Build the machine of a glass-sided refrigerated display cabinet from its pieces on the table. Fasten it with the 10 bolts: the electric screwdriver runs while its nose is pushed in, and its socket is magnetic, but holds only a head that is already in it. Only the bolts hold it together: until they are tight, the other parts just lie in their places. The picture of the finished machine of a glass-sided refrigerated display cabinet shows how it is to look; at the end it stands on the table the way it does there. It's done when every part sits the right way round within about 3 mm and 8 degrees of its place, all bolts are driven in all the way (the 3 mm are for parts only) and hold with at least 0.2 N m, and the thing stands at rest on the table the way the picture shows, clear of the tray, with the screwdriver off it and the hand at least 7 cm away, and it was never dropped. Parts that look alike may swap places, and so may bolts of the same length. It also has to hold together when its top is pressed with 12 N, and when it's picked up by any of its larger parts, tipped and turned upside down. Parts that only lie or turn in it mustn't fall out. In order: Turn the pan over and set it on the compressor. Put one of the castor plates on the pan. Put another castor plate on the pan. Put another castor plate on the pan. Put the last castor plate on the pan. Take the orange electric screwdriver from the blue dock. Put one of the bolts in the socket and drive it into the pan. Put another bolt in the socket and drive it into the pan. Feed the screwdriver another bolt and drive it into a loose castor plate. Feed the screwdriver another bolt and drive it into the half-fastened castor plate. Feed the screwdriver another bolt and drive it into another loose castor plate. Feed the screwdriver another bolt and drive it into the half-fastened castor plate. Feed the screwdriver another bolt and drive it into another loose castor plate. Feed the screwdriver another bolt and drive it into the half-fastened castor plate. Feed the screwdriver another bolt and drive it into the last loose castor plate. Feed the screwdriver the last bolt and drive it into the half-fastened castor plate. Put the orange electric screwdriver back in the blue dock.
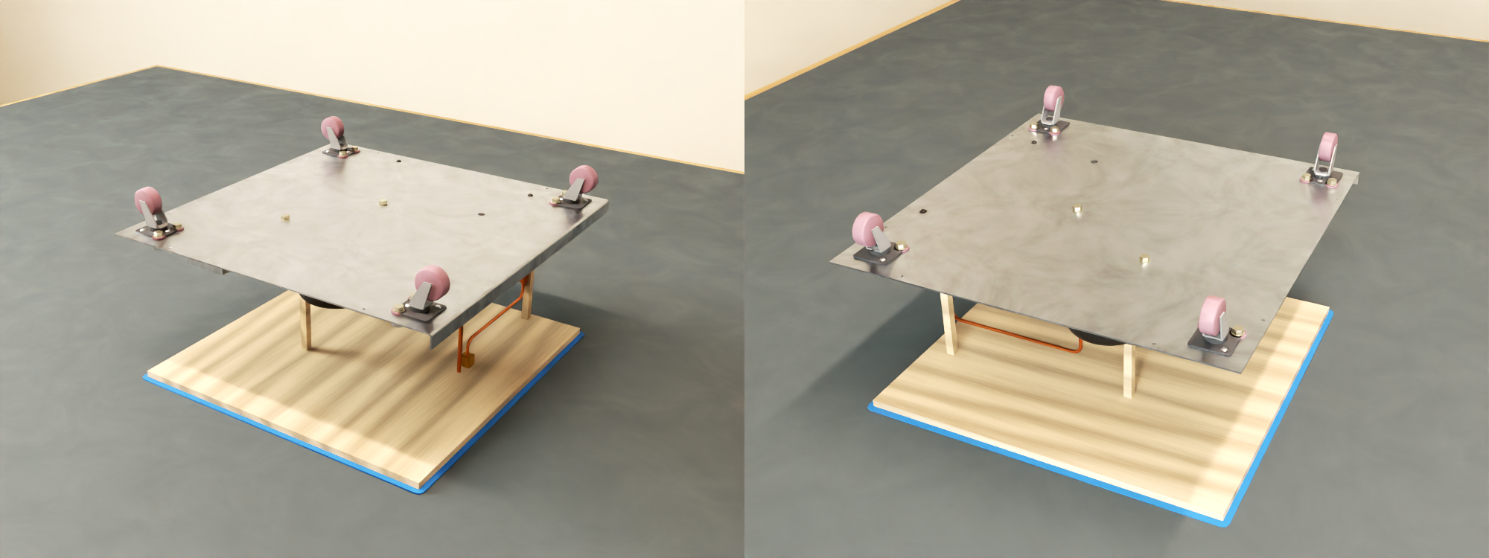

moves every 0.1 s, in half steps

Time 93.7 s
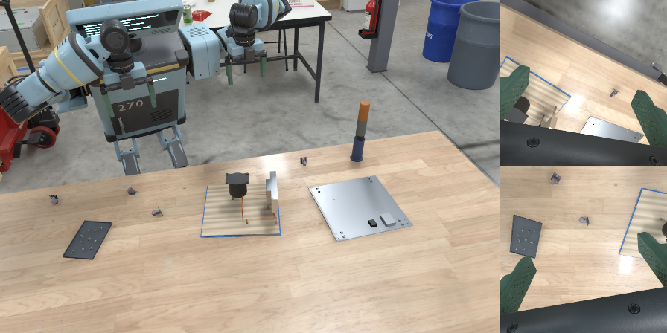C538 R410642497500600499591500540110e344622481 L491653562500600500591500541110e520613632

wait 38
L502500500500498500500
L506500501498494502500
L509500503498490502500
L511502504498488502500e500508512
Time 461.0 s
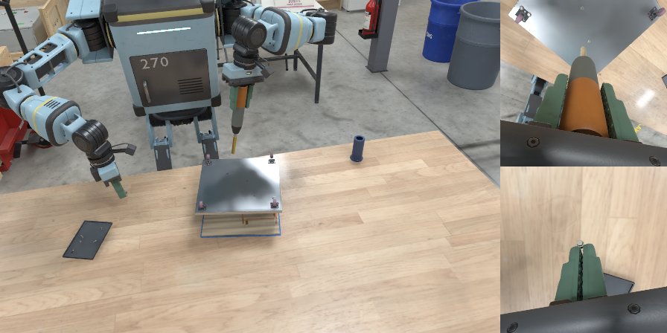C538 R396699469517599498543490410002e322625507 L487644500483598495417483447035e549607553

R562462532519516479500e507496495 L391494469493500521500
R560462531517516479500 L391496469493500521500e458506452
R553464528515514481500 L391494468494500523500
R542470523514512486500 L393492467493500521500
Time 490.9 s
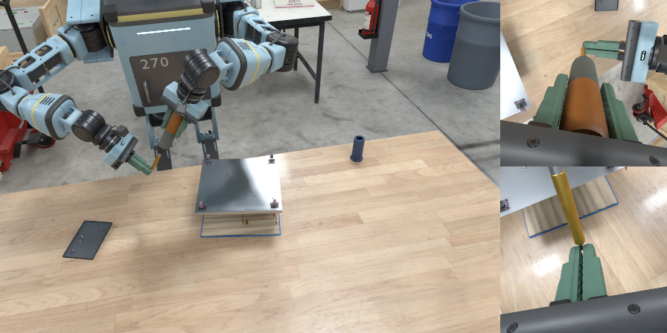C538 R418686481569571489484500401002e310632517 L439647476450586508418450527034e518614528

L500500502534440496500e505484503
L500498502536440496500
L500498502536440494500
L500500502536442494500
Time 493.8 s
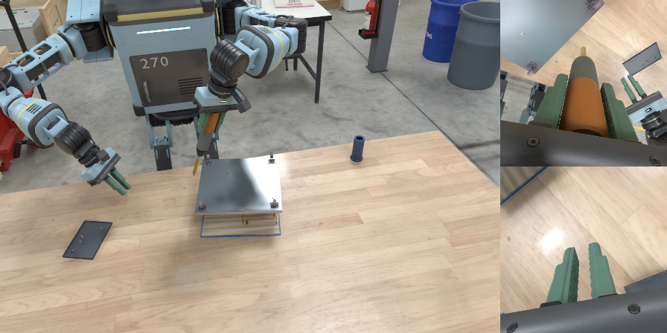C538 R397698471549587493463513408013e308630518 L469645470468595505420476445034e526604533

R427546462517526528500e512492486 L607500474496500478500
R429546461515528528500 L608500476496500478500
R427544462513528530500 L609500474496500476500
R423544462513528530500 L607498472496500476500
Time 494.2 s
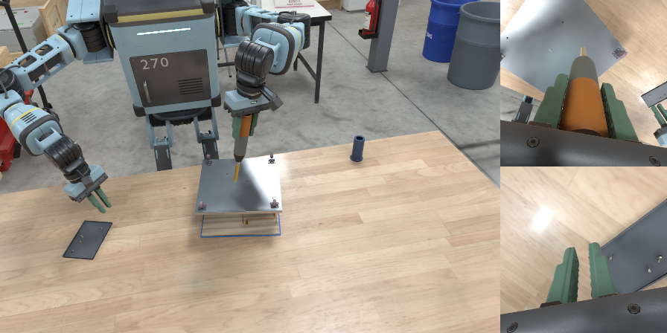C538 R381708462528596496442514420013e312630515 L493645464485599502417488446034e528601534

R423546462511528529500 L595510476497500480500
R425548464509528529500 L582520478497500482500
R436544468507524527500 L560532484498500486500
R449542474504520522500 L535542490498500490500
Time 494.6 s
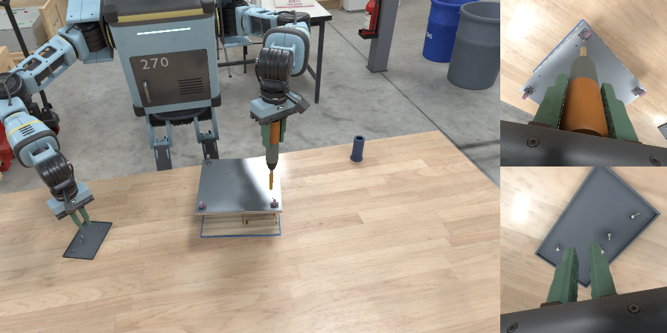C538 R365718455508600500425505434013e318632511 L511649459498600500416498446034e528602534

R464538482503514516500 L515542495
R480532489501508508500 L506532497
R491522495 L500520498
R496514499 L498512500
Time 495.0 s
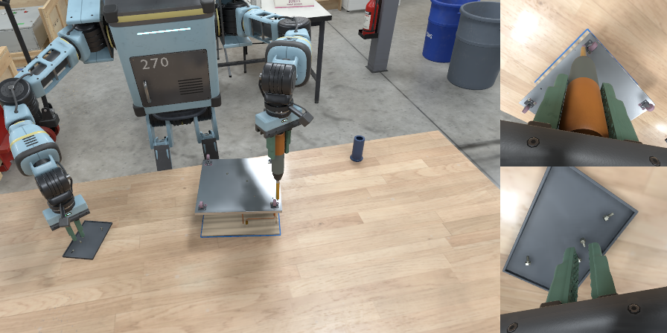C538 R360725452501600501421501439013e322636510 L513657458500600500416500446034e529606534

L498504500
R500502500
R502500500500500502500
hold
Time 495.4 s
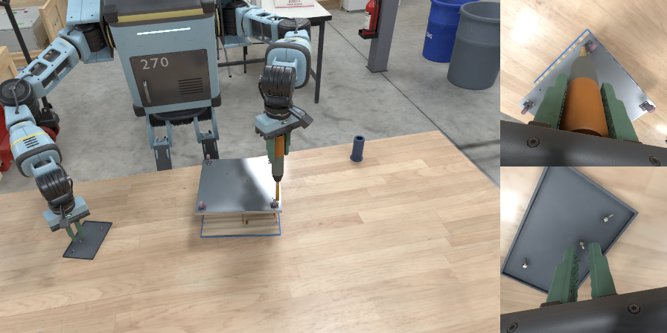C538 R359726452500600501421500439013e322636510 L513658458500600500416500446034e529606534

R500500500
hold
hold
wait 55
R504502497 L500498500
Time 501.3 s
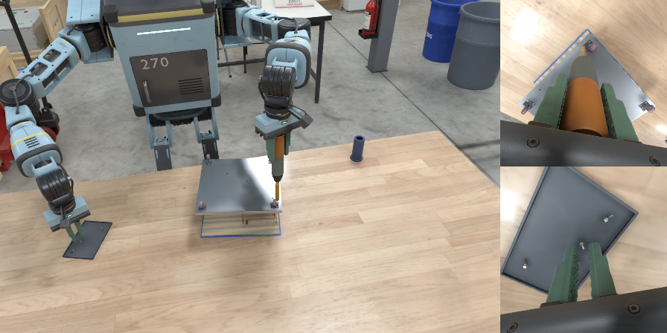C538 R359726452500600501421500439013e323636510 L513658458500600500416500446034e529606534

R505506495 L502502498
R507510493 L502504498
R507510491 L500504502
R507510493 L497500505
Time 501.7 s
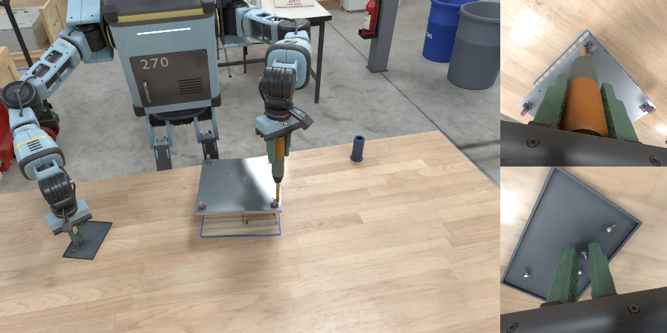C538 R361728450500600501421500439013e325637509 L513659458500600500416500446034e529607534

R503508495 L495500507
R500508498
R500508500 L497496505
R500506500 L500498500
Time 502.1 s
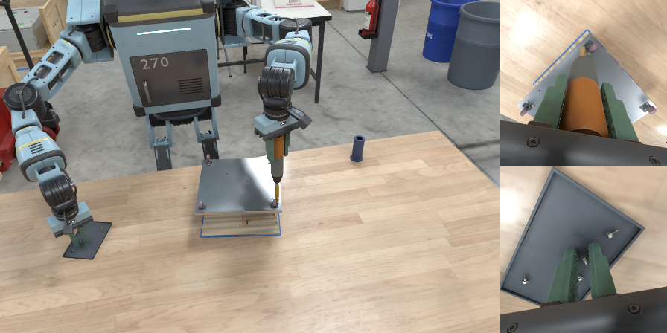C538 R361729450500600501420500439013e327639508 L512659459500600499416500446034e530607535

R500504500 L502500498
hold
hold
L498498500502500500500
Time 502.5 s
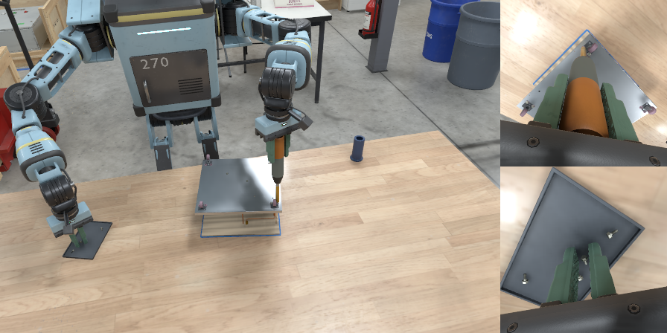C538 R361729450500600501420500439013e327639508 L513660458500600499416500446034e529607534

hold
hold
hold
hold
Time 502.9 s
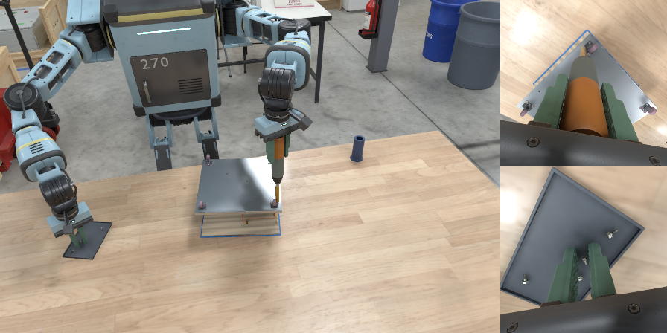C538 R361729450500600501420500439013e327639508 L513660458500600499416500446034e529607534

L500498502
R500502500
L500502502
R500500500500500500487 L500506500
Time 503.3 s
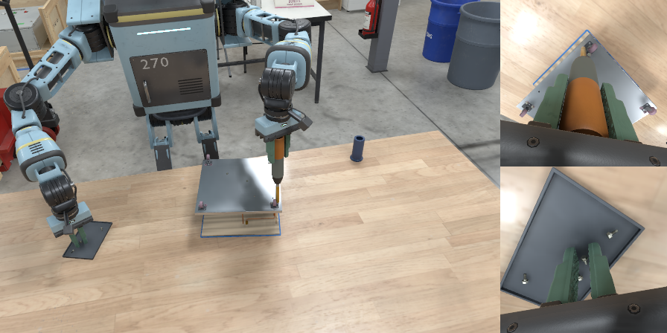C538 R361729450500600501420500439013e327639508 L513660458500600499416500446034e529607534

L498508500
L498512500
L498512500
hold
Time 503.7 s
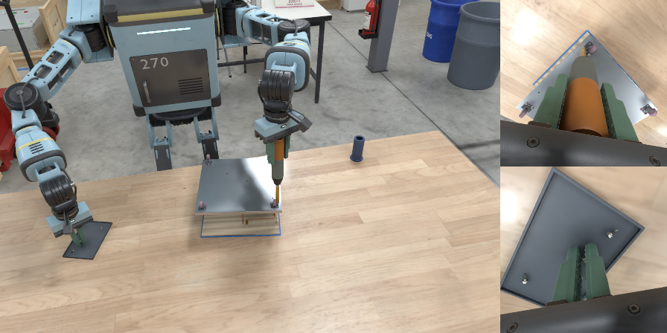C538 R361729450500600501420500439006e327639508 L513661458500600500416500446034e529607534

L498510500
hold
L500510500
R502500498
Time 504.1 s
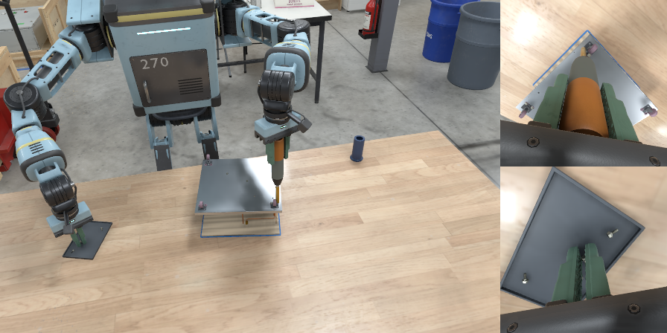C538 R361729450500600501420500439006e327639508 L513661458500600500416500446034e528608534

hold
R505500495
R505498493
R507498491
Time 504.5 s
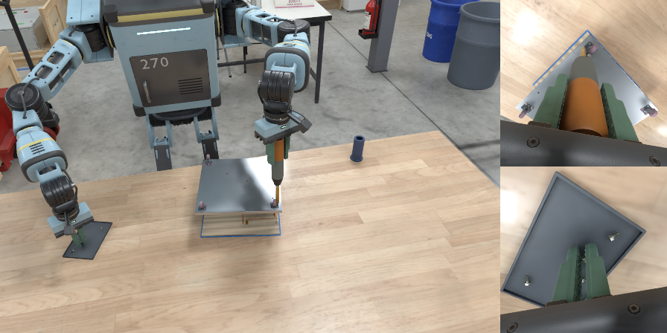C538 R362729449500600501421500439006e328639508 L513661458500600500416500446034e528608534

R504498489
R507500491 L498510500
R505500493
R503500495500500500514
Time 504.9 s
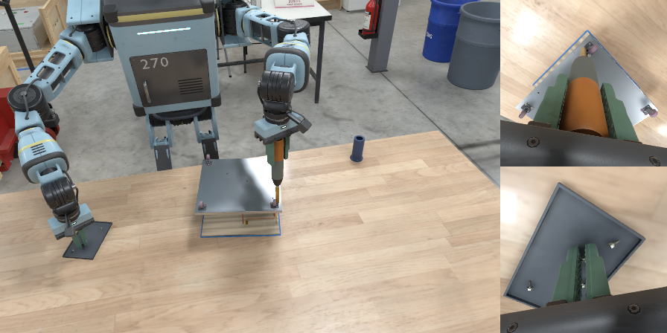C538 R363729447500600501420500439008e330639507 L513661458501600500416500446034e528608534

R502500498500500500507 L500508502
hold
L500510502
hold
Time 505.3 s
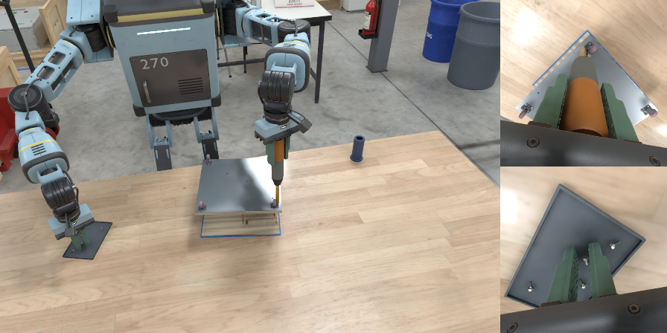C538 R363729447500600501421500439013e331639507 L513662458500600499416500446034e529608534

R498500500
R496500503
R495500507
R493500509
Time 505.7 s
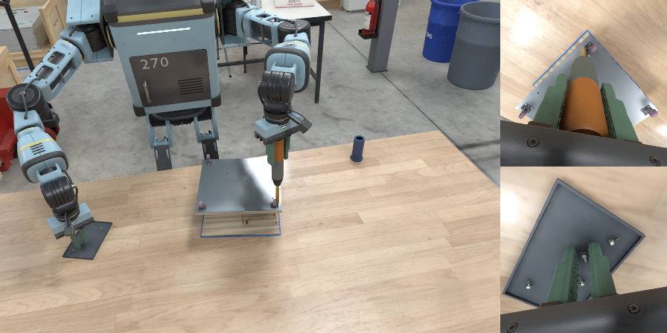C538 R362729448500600501420500439013e329639508 L513662458500600499416500446034e529608534

R491500510
R490498512
R491498510 L500510500
R495500505
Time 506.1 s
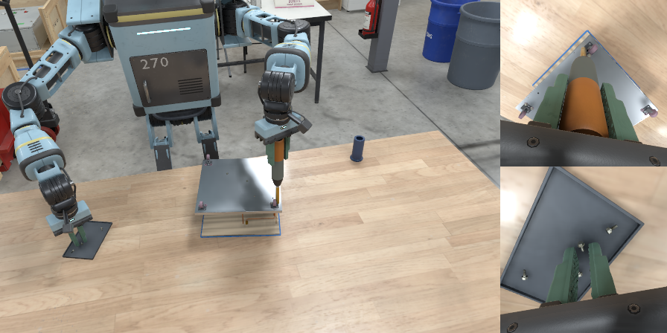C538 R361729450500600501421500439013e326638509 L513662458500600500416500446034e529608534

hold
L500510502
Le500498502
hold
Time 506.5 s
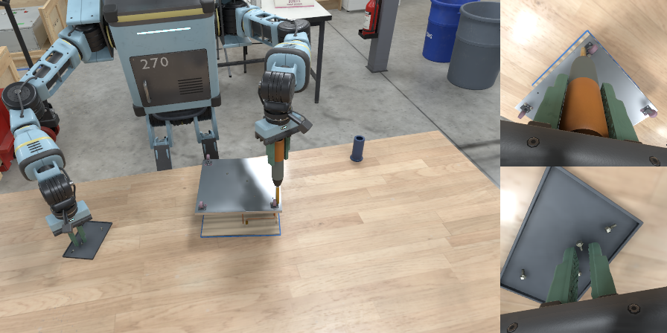C538 R360729451500600501421500439013e326638509 L513662458500600499416500446034e529608534

hold
hold
hold
R500500500
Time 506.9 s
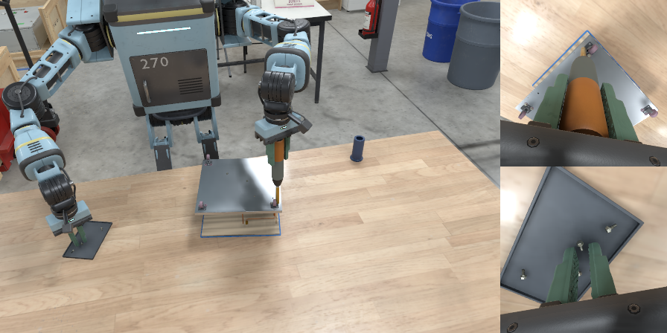C538 R360729451500600501421500439013e326638509 L513662458500600499416500446034e529607534

hold
hold
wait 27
L500506500
R502502500 L500502502
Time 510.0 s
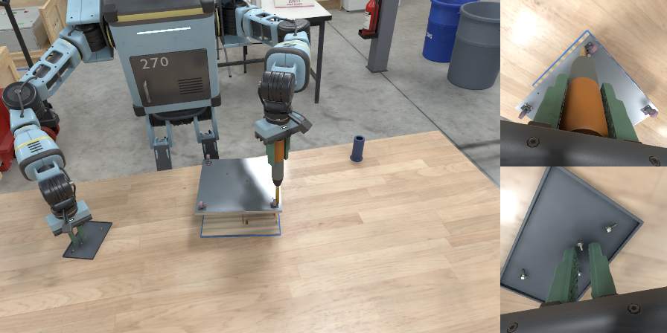C538 R360729451500600501420500439013e326638509 L513662458500600500416500446034e528607534

L500496502
R500502502500500500487 L500488502
R498502502 L498478502
L498464502
